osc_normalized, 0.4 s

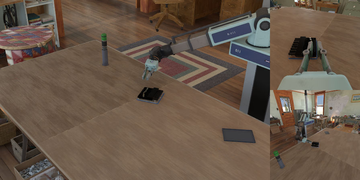R 574 -395 89, 85 45 -27, 48 -88 5, 13. Base. Camera 1782 924 1040, -56 -66 -50, -76 65 -1

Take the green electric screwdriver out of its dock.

[0.028, -0.498, 0.310, -0.147, 0.292, -0.008, -0.03, 0.000, 0.000, 0.000]
